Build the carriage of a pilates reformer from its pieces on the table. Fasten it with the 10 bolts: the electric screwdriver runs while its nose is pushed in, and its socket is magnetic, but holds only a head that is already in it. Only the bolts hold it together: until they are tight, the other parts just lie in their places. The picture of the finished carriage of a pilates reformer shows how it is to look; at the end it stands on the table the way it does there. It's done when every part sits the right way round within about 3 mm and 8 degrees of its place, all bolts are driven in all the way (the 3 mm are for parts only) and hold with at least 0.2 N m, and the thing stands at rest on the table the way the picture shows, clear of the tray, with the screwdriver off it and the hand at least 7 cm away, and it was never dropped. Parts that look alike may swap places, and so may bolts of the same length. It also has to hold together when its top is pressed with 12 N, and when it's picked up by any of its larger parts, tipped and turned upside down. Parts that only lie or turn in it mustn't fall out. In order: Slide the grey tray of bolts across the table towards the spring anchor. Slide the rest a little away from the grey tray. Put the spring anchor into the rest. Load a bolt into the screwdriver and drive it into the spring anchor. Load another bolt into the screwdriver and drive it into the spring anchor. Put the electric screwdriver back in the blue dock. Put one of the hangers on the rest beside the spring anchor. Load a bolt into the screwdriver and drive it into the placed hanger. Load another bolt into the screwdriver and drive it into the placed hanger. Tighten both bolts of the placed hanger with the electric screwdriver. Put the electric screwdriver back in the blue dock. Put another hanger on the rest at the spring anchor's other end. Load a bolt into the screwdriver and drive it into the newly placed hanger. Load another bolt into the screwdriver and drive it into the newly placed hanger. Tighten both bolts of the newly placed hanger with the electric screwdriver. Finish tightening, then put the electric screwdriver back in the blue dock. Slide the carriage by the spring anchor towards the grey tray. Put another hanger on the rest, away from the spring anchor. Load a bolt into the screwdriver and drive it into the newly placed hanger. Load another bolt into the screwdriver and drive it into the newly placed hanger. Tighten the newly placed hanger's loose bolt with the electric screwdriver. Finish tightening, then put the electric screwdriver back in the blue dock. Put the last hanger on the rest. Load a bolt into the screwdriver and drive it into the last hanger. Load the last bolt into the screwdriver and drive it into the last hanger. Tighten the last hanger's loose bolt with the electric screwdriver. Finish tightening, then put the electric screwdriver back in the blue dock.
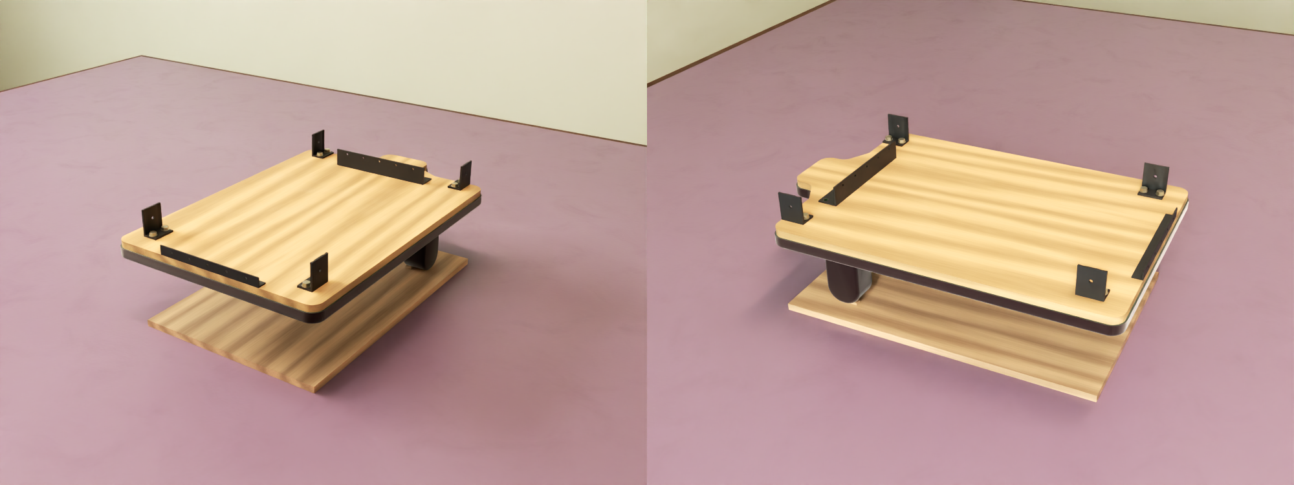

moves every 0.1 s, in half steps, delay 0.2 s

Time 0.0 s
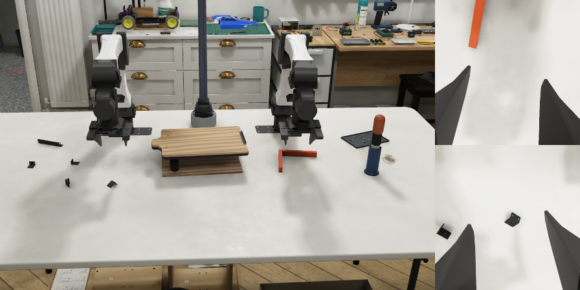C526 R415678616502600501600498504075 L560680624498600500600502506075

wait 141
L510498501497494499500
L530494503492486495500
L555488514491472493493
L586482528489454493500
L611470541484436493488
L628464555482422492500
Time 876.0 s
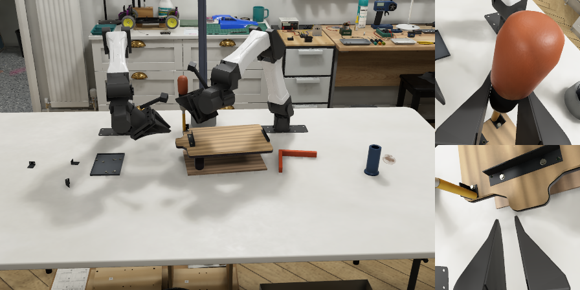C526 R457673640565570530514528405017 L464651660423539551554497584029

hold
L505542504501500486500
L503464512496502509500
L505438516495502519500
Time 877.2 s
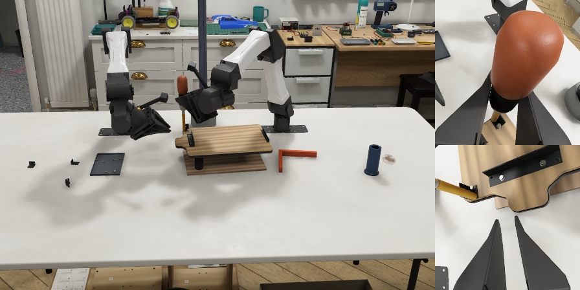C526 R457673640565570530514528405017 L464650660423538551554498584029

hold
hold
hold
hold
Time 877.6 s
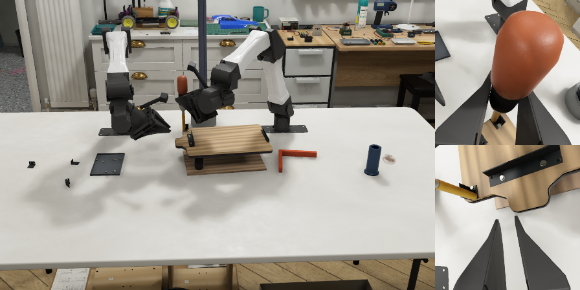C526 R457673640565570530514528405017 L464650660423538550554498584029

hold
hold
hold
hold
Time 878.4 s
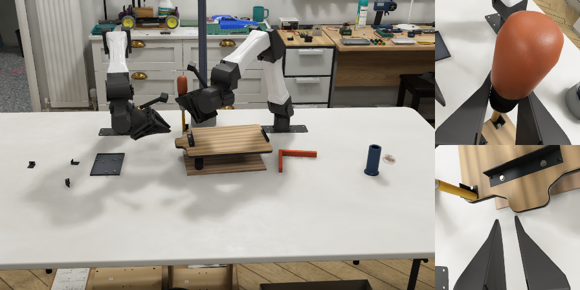C526 R457673640565570530514528405017 L464650660423538550554498584029

L503582493504500472500
L506606490505498465500
L507608489504498463500
L507590491502498468500
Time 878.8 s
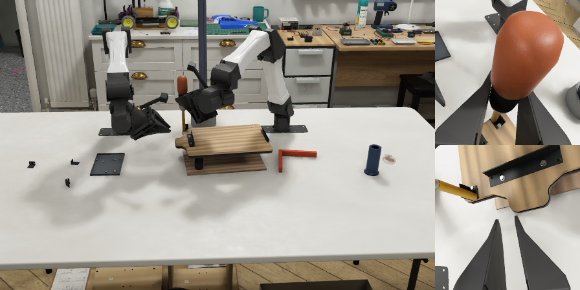C526 R457673640565570530514528405017 L464651660423539551554498584029

L504516500499500491500
L505448509497502514500
L504432511496502516500
L505438513493502516500
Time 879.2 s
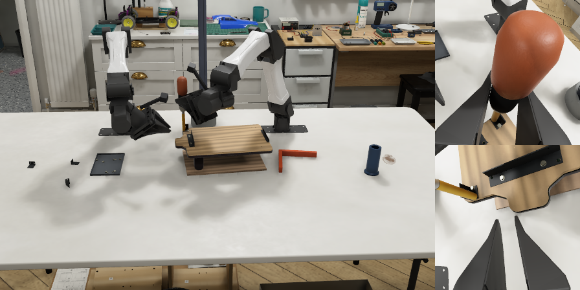C526 R457673640565570530514528405017 L464651660423538551554497584029

L504442514
hold
hold
hold
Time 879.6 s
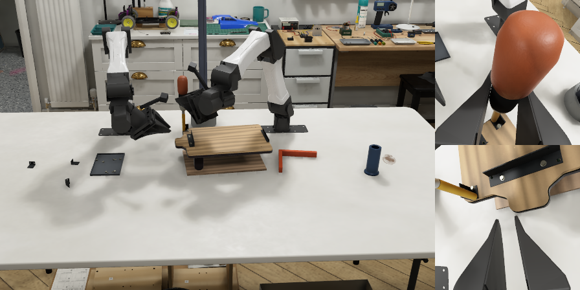C526 R457673640565570530514528405017 L464650660422537551554497584029

hold
hold
hold
hold
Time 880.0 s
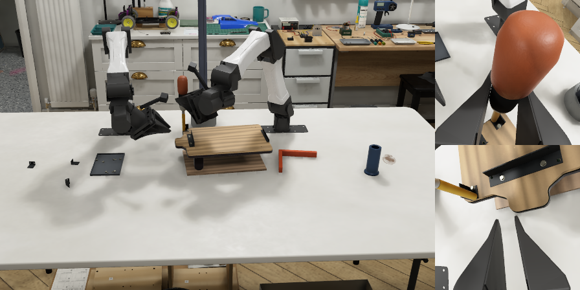C526 R457673640565570530514528405017 L464650660422537551554497584029

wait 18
L505446513
hold
hold
hold
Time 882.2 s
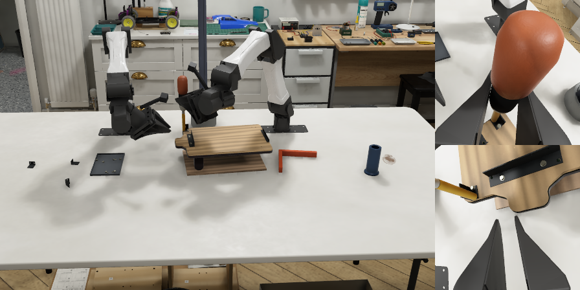C526 R457673640565570530514528405017 L464650660422537551554497584029

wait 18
R499506498505500504500
R511504487503502498500 L502454508498502515500
R524502470503504489495 L502460503502502515500
R544502448505508481500
R564504427506510471497 L502460503
R581508410508512463497
R589512403510512459497
R585516408512512461500
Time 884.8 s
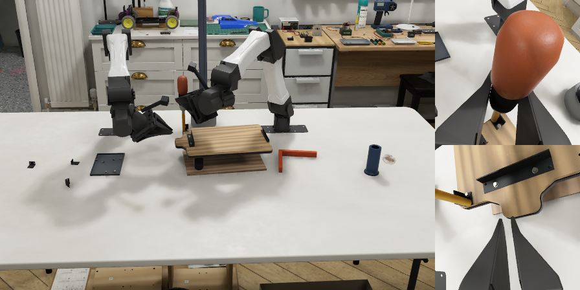C526 R461675635569565531514530406007 L464650659422537551554497584029

R574518421512510465505
R555516444512508474500
R539516460512506481500
R524512474
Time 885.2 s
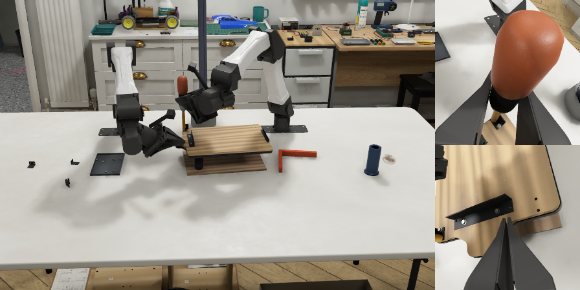C526 R471678625578554532515533407002 L464650659422537551554497584029

R518514483508504493500 L501456506
R512522488506502499500 L503444510500502519500
R509530492505500504500 L506430515496502521500
R508538493504498507500 L508418518493504523500
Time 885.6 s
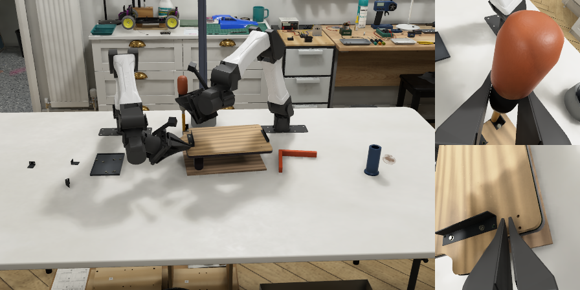C526 R474680621582547532515536408005 L464650659422537551554497584029

R507542496503498510500 L513404522489504525500
R507542496 L518392527484502528500
R507536496502498508500 L521380532480502528500
R510508497497500502500 L521384532480502528500
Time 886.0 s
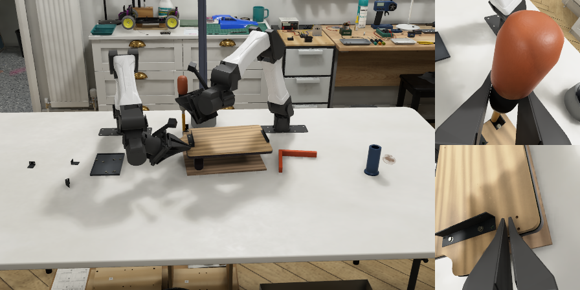C526 R474680621582547532515537408005 L464649660422537551554498584029

R511480496493500497500 L518404527
R513462495489500493500 L512426521
R511448496484500493500
R511448496 L508448514496504516500
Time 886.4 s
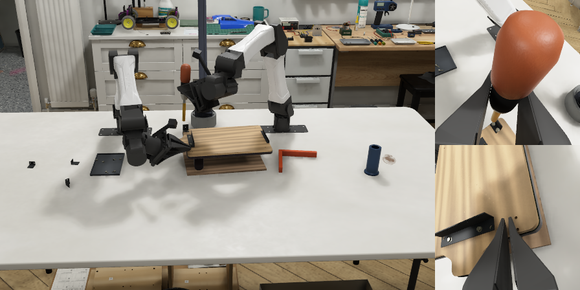C526 R474680621582547532515536408005 L466639662420536547554509584029

R511450496
hold
hold
hold
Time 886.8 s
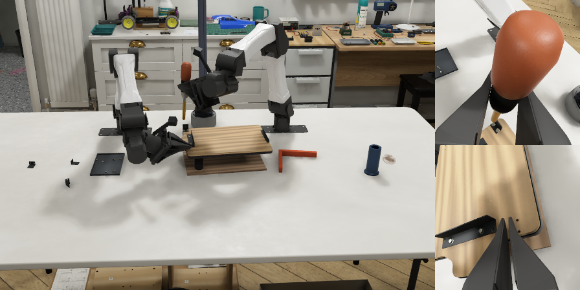C526 R475678621583547531515534407005 L466639662420536547554509584029

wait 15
R507470496 L508450514
R497474502490500499500 L511458510493502516500
R485476509490500503504 L515468510489502513500
R473470521487500510500 L520474509
R460466538484498516505 L525478511487500513500
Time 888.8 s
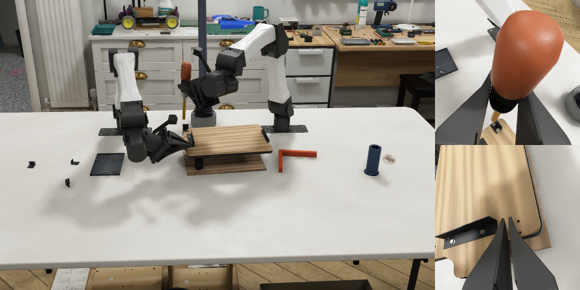C526 R474677621583547530515533407007 L466639662420536547553509584029

R441470561483494526500 L528482511
R422476581483492534504 L526478512
R413490593486490539500 L521472511
R412502599491488540500
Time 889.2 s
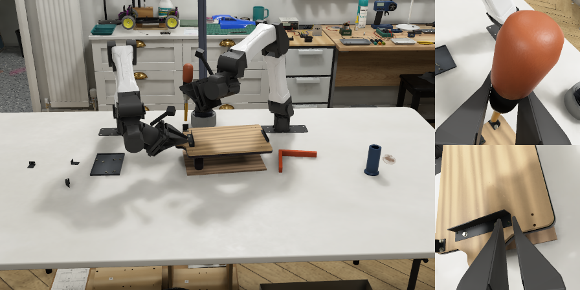C526 R469673626579554527513528405016 L469641663420537546553509584029

R425508589494488536500
R441512570497488530500
R460510550
R473508532499492514504
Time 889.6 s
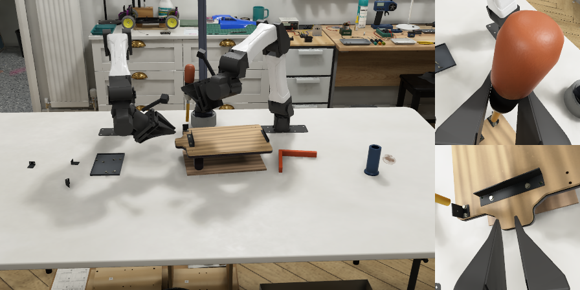C526 R459672637570567527512526404016 L469642663420537546553510584029

hold
R487500517497496507497
R488498514
hold
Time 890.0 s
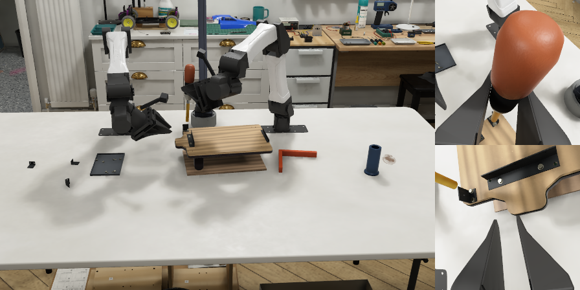C526 R457673639566569529513527405020 L469642663420537546553510584029

hold
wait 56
R492492514496496500500 L506470506493502511500
R497486514487496494500 L501480502496502509500
R496478525476490486500 L499488498500502507500
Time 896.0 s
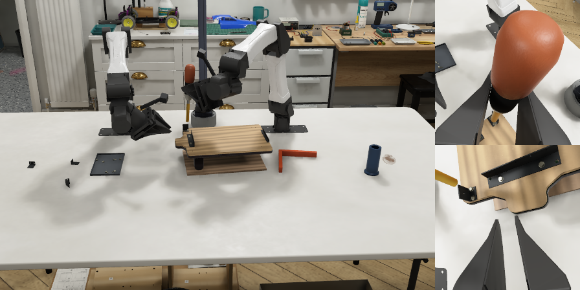C526 R457673639565570529513527405017 L469642663420537546553510584029

R493470544462482479500 L498488497
R489464560447474473500 L498488497
R485462576432466468500 L498490497497502507500
R482468587424460466500 L498494497499502505500
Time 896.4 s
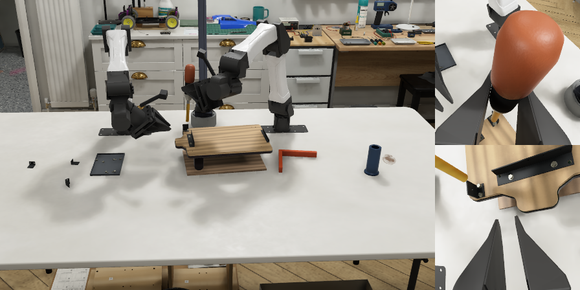C526 R456672643567569527518521404017 L469642663420537546553510584029

R480478591418456467500 L496502493500502504500
R479490589416456468500 L492512491504502502500
R482500583418458472500 L491520489505502501500
R485506569427462476500 L492524486507502500500
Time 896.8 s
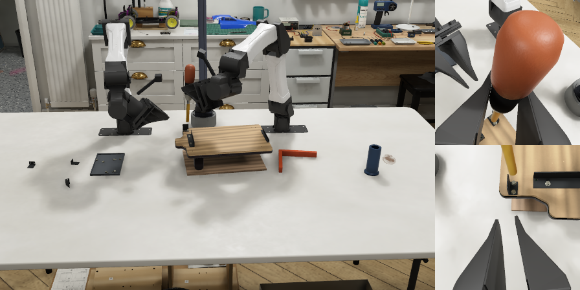C526 R453668657571568518534489407017 L469643663420538546553510584029

R490508550439468480500 L492520486507502500500
R494506529454476485500 L493514488
R497504514 L494508490504502502500
L496500493
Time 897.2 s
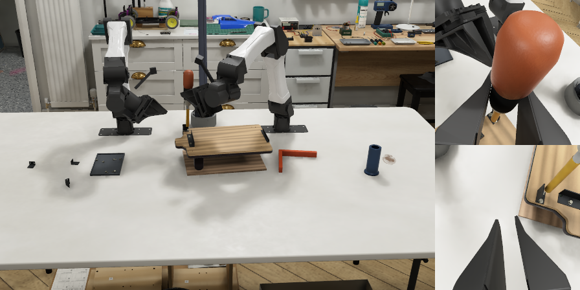C526 R451669667575565511546460421017 L468647661421538548554506584029

hold
R500498500489498493500 L497490495
R501498502
hold
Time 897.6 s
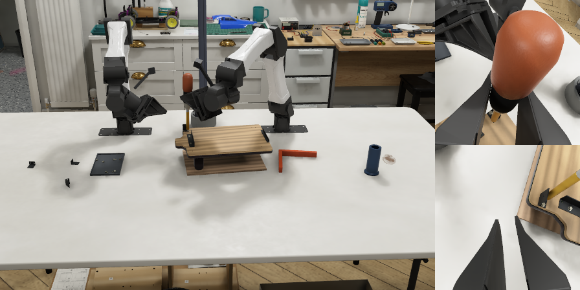C526 R451670668576565510549453427017 L468649661422539548554504584029

hold
hold
hold
hold
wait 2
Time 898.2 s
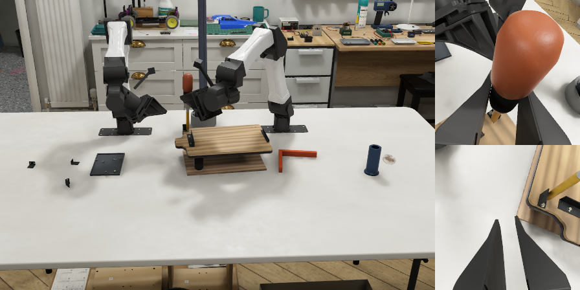C526 R451670669576564509549452427017 L468649661422539548554504584029

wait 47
R502498499495500496500
R503496493503502501500 L496482498505500509500
R504496484516506507500 L496474498509500511500
R507492465530512512500 L495472499511500510500
R510488443545520517500 L495470499513500511500
R513490425558528524500 L495470499515500510500
R517494415568536529500 L495468499515498510500
R518506408578542533500 L495470499515498510500
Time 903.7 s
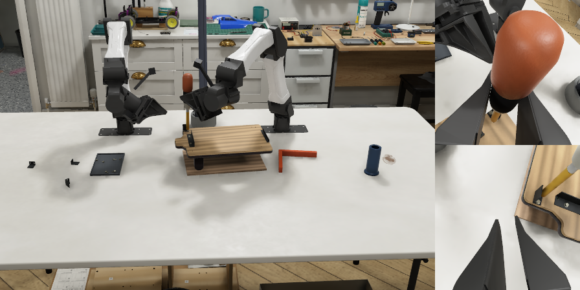C526 R452669664575565513547462420017 L468649661422539548554503584029

R520518404580546536500 L496472498515500510500
R519528410578544537500 L496474498
R519534422573542536500 L496476498
R514532441562534533500
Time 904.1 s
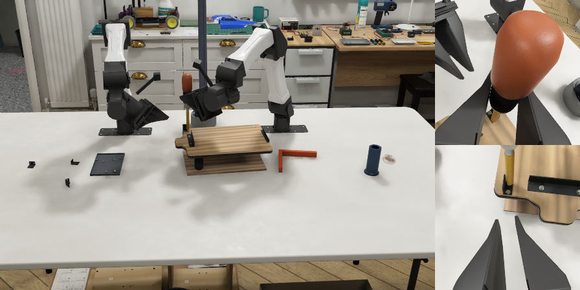C526 R454668651571568520537489408017 L467649661421538549553500585029

R509528460549528527500
R505520476536520521500
hold
hold
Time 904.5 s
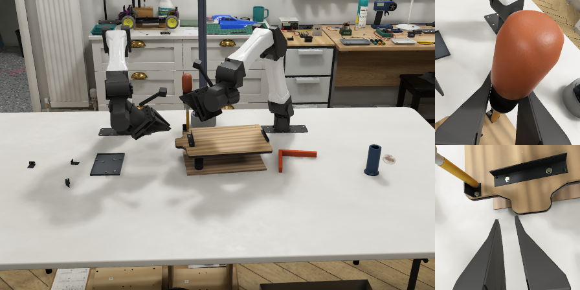C526 R457673640566570529519521404017 L467649660421538549553500585029

hold
hold
hold
hold
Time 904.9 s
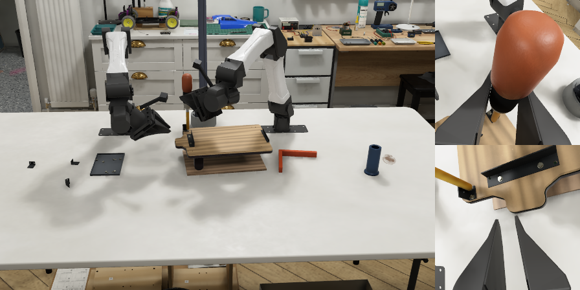C526 R457673639565570530515527405017 L467649660421538549553500585029

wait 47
L495484499510500508500
L493496497508500505500
L495508496507500500500
L497518495505500497500
L498534492504500491500
L499552491502498485500
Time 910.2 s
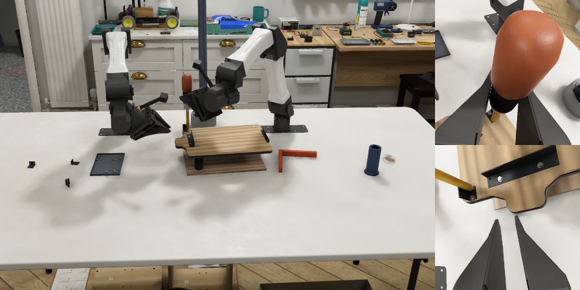C526 R457673639565570530514527405017 L467649661422538549553500585029

L501570490502498476500
L503586489502498471500
L501566490500498477500
L500528496497498488500
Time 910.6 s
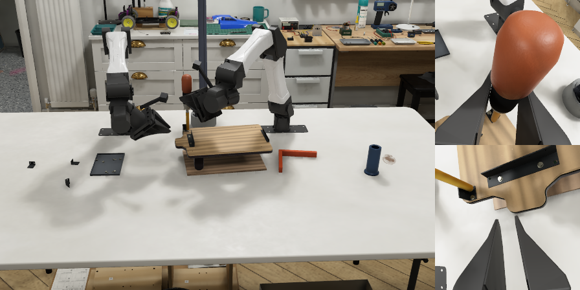C526 R457673639565570530514527405017 L467650660422538549553499585029

L498492501498500501500
L499460505497500511500
L500450507497500514500
L502446508496502516500
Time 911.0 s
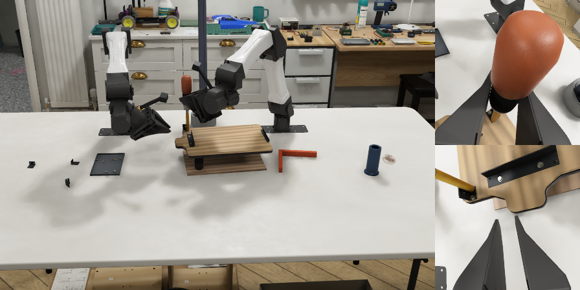C526 R457673639565570530514527405017 L467651660422538549553498585029

L502446508
hold
hold
L502448508
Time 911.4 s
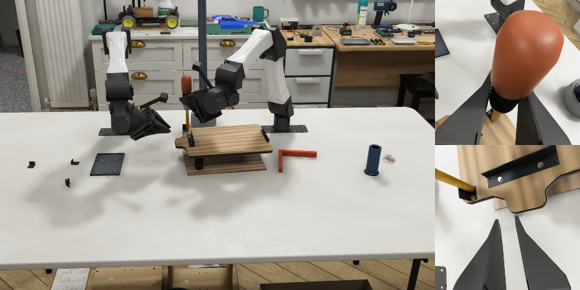C526 R457673639565570530514527405017 L467650660422538549553499585029

hold
hold
hold
hold
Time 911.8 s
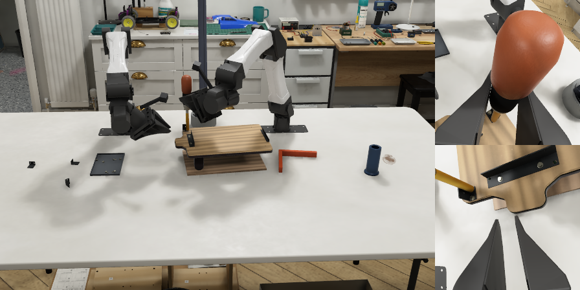C526 R457673639565570530514527405017 L467650660422538549553499585029

hold
hold
hold
hold
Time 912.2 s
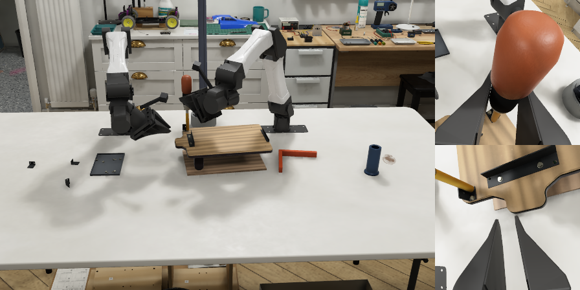C526 R457673639565570530514527405017 L467650660422538549553499585029

hold
hold
hold
hold
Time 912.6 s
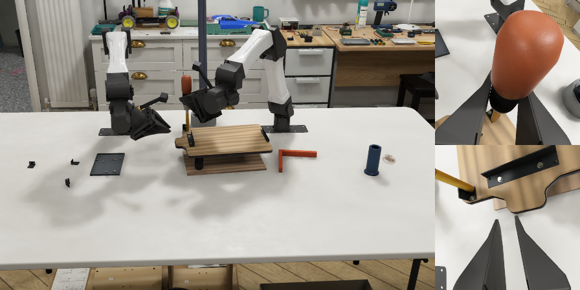C526 R457673639565570530515527405017 L467650660422538549553499585029

hold
hold
hold
hold
